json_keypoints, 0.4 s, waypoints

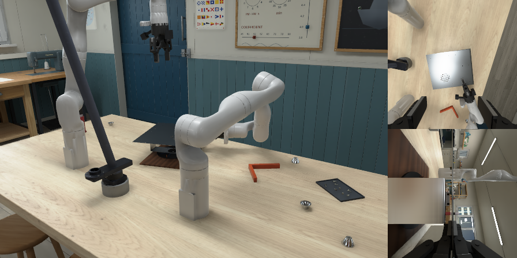R 474 -14 115, -53 85 1, 0 -1 100, 0. L 379 80 452, 0 -3 -100, 98 21 0, 85. Camera -679 -907 599, 75 58 -31, 61 -79 -2
{"right": {"points": [537.9, -115.7, 114.4, 474.0, -14.1, 105.2, 474.0, -14.2, 125.6]}, "left": {"points": [378.9, 83.8, 572.0, 430.5, 90.9, 451.8, 327.8, 69.2, 452.3]}}

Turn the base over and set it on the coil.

{"right": {"points": [536.5, -115.4, 105.9, 472.5, -13.6, 98.9, 472.9, -14.1, 119.1]}, "left": {"points": [378.6, 83.8, 572.3, 430.4, 90.9, 452.1, 327.3, 69.2, 452.6]}}
